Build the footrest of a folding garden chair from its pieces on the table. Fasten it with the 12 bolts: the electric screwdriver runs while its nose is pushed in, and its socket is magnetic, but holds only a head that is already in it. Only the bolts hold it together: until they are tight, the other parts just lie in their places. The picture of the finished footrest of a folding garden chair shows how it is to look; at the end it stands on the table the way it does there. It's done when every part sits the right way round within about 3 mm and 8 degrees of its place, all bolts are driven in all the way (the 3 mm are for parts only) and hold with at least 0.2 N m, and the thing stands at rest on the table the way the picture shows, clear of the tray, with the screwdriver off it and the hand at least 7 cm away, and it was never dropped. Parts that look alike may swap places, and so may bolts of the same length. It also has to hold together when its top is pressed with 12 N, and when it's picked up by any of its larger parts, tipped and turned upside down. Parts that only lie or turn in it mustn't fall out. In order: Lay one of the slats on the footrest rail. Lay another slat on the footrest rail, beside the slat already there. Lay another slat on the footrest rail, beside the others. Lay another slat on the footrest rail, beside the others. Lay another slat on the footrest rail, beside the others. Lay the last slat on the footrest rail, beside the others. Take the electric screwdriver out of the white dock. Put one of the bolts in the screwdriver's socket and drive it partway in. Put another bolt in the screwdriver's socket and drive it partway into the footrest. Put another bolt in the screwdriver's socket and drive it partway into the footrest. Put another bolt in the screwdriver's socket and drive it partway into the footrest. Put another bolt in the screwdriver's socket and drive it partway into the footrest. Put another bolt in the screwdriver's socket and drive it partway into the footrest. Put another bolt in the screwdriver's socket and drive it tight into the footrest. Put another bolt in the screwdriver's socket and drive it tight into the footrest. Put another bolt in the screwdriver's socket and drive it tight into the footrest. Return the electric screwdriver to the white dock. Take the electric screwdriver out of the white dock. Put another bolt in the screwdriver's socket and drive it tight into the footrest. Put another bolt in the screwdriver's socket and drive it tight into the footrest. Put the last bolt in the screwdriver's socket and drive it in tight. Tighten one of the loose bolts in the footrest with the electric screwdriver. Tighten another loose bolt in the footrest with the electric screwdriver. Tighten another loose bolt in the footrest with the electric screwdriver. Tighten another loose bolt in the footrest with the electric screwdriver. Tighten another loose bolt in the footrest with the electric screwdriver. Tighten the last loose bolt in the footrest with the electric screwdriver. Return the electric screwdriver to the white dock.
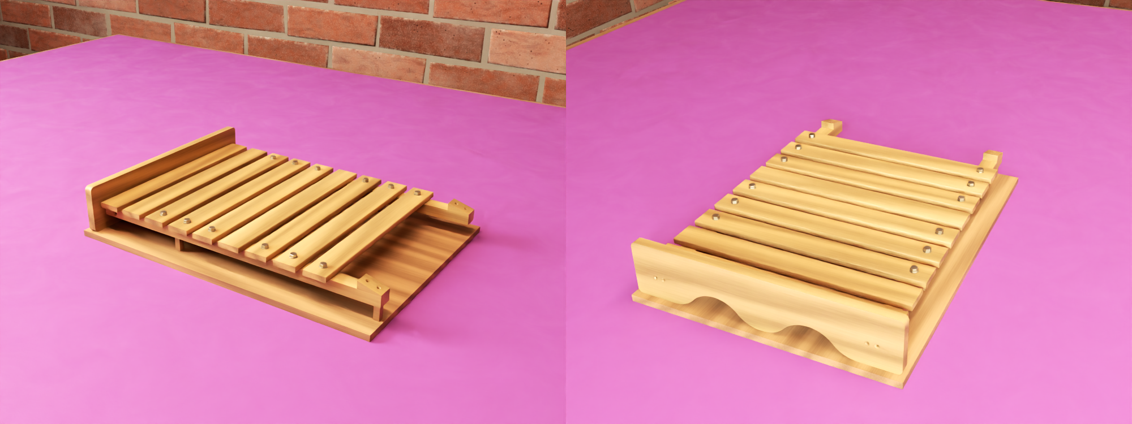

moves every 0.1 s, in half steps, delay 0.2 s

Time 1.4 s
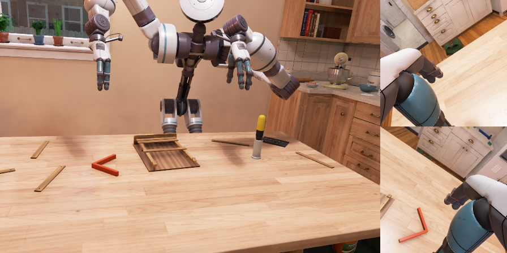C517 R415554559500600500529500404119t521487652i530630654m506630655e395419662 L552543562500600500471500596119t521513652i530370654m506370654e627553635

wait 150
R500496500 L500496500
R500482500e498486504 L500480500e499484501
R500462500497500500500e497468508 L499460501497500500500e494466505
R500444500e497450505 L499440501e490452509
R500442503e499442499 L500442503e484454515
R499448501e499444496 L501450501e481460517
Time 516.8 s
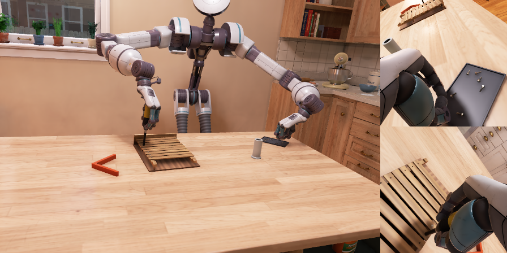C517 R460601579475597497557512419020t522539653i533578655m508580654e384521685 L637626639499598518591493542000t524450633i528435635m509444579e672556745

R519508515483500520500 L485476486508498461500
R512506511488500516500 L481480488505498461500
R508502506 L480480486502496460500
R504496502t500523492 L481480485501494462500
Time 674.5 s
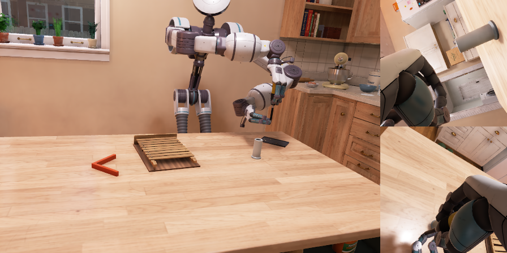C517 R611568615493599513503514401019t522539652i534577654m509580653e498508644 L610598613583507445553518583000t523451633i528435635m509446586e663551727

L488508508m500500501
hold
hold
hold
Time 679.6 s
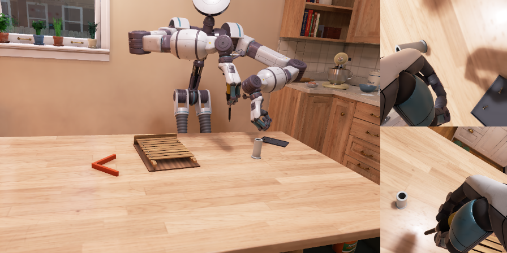C517 R548570598500597525525524406019t522539652i534577654m509580653e430514651 L616610634575567500547448571000t524450633i528435635m509446588e670539728

R397532487496494501500 L514514528521500535500
R397540490496492504500 L514516528518502538500
R396536491494492505500e425502545 L515518526516502539500
R400538493490492506500 L516516524513502539500
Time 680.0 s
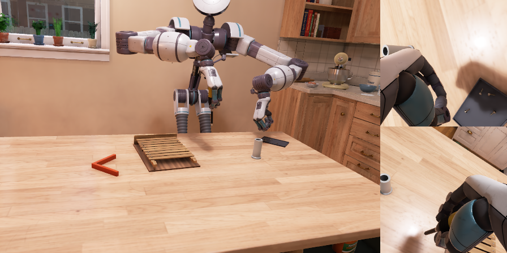C517 R527577596499598522529521407019t522539652i534577654m509580653e413516660 L617613640558581511560449562000t524450633i528435635m509446588e675538735

R401544491488492508500 L514518525509502540500
R411554493490492509500 L515520526506500540500
R421556493491492511500e457506533 L515522526503500540500
R444550494491494508500 L514522522501500540500e520512552
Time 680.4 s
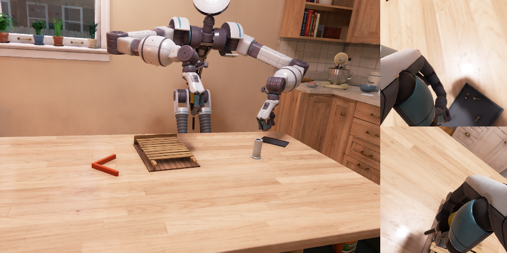C517 R507586594493599515534516407019t522539652i534577654m509580653e400517669 L619617645535592517573462556000t524450633i528435635m509446588e679540745

R465540497 L514524522499500541500
R486522499499498501500 L514524519496498541500
R494508500 L514530522493496541500
L512532519493496531500
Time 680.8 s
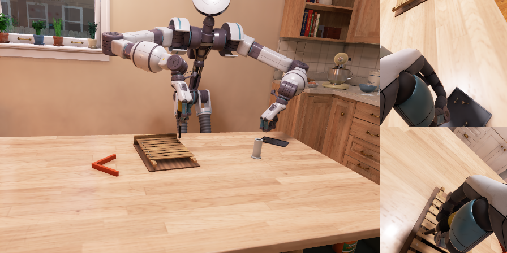C517 R496595593488599510537514408019t522539652i534577654m509580653e396519673 L620621650509598518581483556000t524450633i528435635m509446588e682543755

R500498500 L508534515495498518500
L502526509
hold
hold
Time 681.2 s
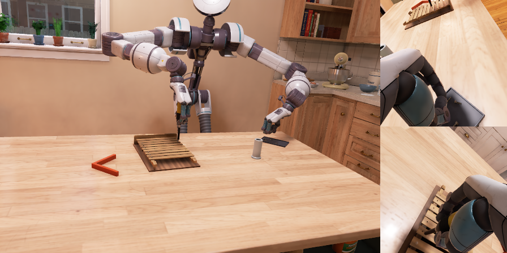C517 R496596593488599510537514408019t522539652i534577654m509580653e396519673 L621627653490599514582500558000t524450633i528435635m509446588e682548761

hold
hold
hold
hold
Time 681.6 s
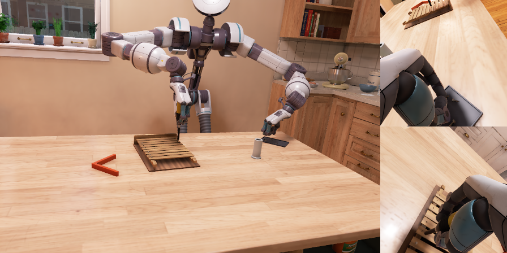C517 R496596593488599510537514408019t522539652i534577654m509580653e396519673 L621628653490599514582500558000t524450633i528435635m509446588e682548761

hold
hold
L500500500
hold
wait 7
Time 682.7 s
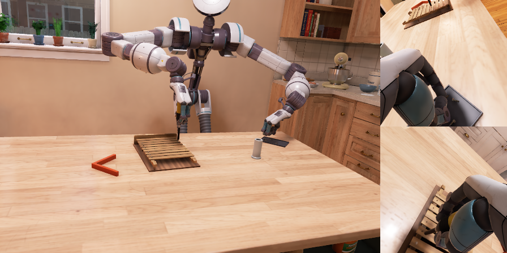C517 R496596593488599510537514408019t522539652i534577654m509580653e396519673 L621628653490599514582500558000t524450633i528435635m509446588e682548761

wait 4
R503498500500498500500t501523492
R506498498500494500500
R509498498500494500500
R509498498500494500500
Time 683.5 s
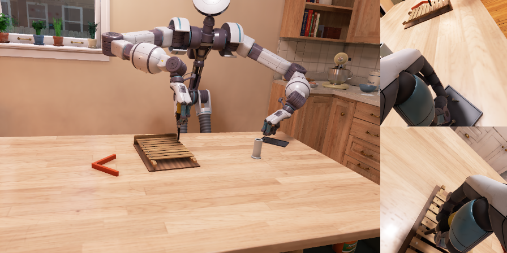C517 R496596593488599510539514409019t522539652i534577654m509580653e396519673 L621628653490599514582500558000t524450633i528435635m509446588e682548761

R508500500500494500500
R504500502499492499500
R501502501499492499500
R499504501501494499500
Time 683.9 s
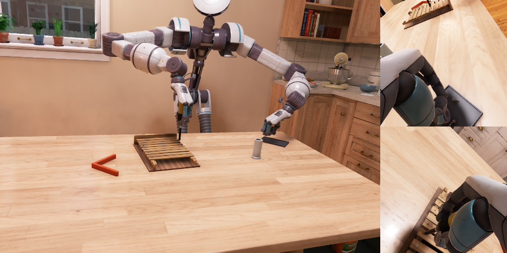C517 R498596593487599509543514411019t522539652i534577654m509580653e397519672 L621628653490599514582500558000t524450633i528435635m509446588e682548761

R499504501501494499500
R500504500500494500500
R500502500500494500500
R500502500500494500500
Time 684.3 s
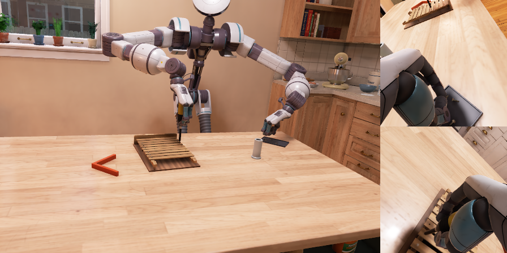C517 R498598593487599509547514413019t522539652i534577654m509580653e396519673 L621628653490599514582500558000t524450633i528435635m509446588e682548761

R500502500500494500500
R500500497500494500500
R502500496500494500500
R503498495500494500500
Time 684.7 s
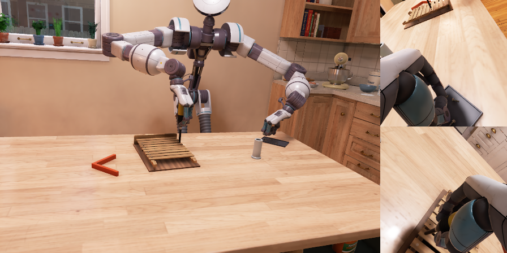C517 R498598593487599509550514415019t522539652i534577654m509580653e396520673 L621628653490599514582500558000t524450633i528435635m509446588e682548761

R503502497500494500500e503494497
R501502501500492500500
R500500506500492500500
R498500507500494500500
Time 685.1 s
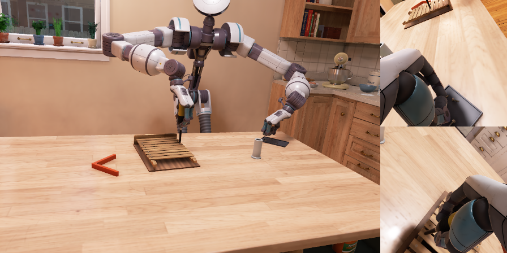C517 R498599592486599508554514417019t522539652i534577654m509580653e397519672 L621627653490599514582500558000t524450633i528435635m509446588e682548761

R497498505499494499500
R498496504499494499500
hold
hold
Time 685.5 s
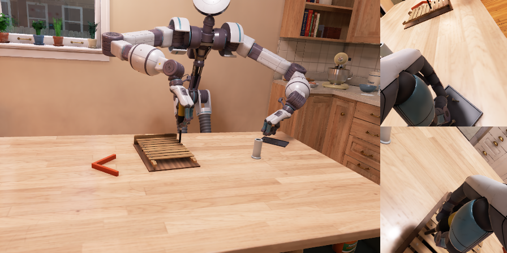C517 R498599593486599507558513420019t522539652i534577654m509580653e396519673 L621628653490599514582500558000t524450633i528435635m509446588e682548761

hold
hold
hold
hold
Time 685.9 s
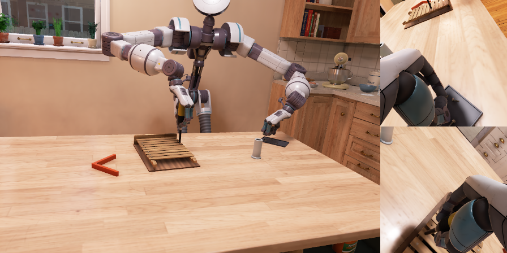C517 R498599593486599507559514420019t522539652i534577654m509580653e396519673 L621628653490599514582500558000t524450633i528435635m509446588e682548761

hold
R500498500
hold
hold
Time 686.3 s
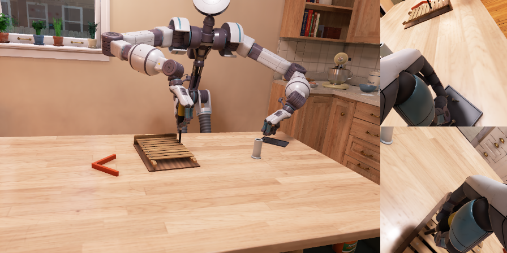C517 R498599593486599507559513420019t522539652i534577654m509580653e396519673 L621628653490599514582500558000t524450633i528435635m509446588e682548761

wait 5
R499500501
hold
R501502501
R501500501
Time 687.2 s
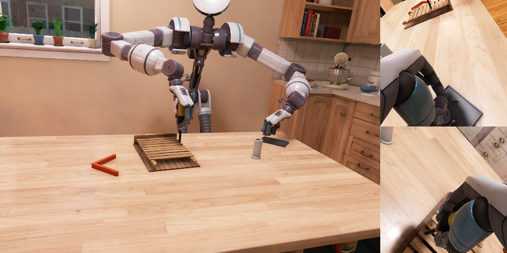C517 R497599593486599507559514420019t522539652i534577654m509580653e395519673 L621628653490599514582500558000t524450633i528435635m509446588e682548761

R500500503
R498500504
R498500504
hold
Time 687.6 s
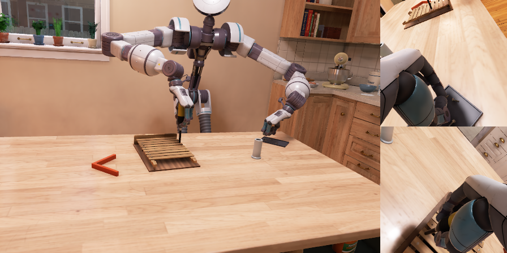C517 R498600594486599507559513420019t522539652i534577654m509580653e395519674 L621628653490599514582500558000t524450633i528435635m509446588e682548761

R500500500
R502500496
R503500495501500501500
Ri498492497
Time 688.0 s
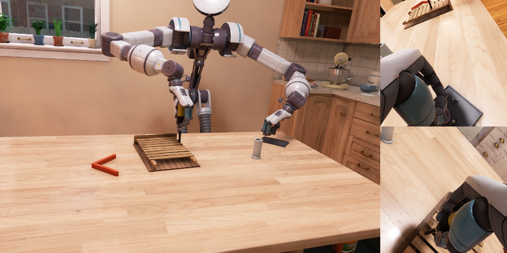C517 R497600594487599506559513420019t522539652i534577654m509580653e395519674 L621628653490599514582500558000t524450633i528435635m509446588e682548761

R503500497
R503500497
Ri499492498
hold
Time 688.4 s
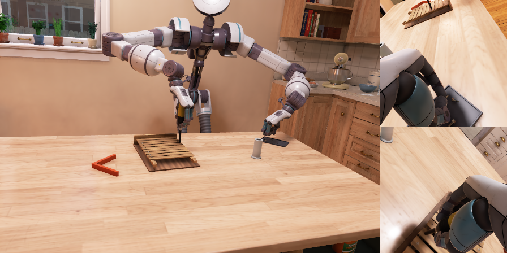C517 R498600593486599507558514420019t522539652i533577654m509580653e396519673 L621628653490599514582500558000t524450633i528435635m509446588e682548761

hold
hold
hold
hold
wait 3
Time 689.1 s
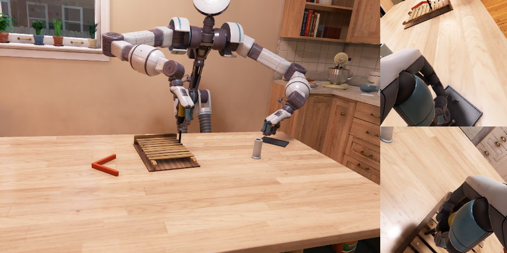C517 R498600593485599508558515420019t522539652i534577654m509580653e396519672 L621628653490599514582500558000t524450633i528435635m509446588e682548761

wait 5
R500500500
R499500501
R497500503
R497500505
R497500505
R498500507
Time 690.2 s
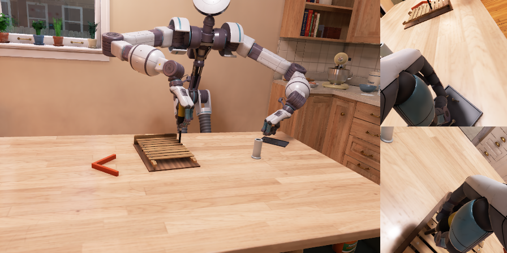C517 R498600593486599507558514420019t522539652i534577654m509580653e396519673 L621628653490599514582500558000t524450633i528435635m509446588e682548761

R497500505
hold
hold
hold
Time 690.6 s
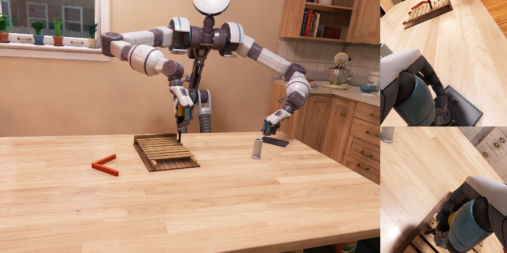C517 R497600594486599506558513420019t522539652i534578654m509580653e395519674 L621628653490599514582500558000t524450633i528435635m509446588e682548761

hold
hold
hold
hold
Ri498491497
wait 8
R500500500
R501502499
R502502496
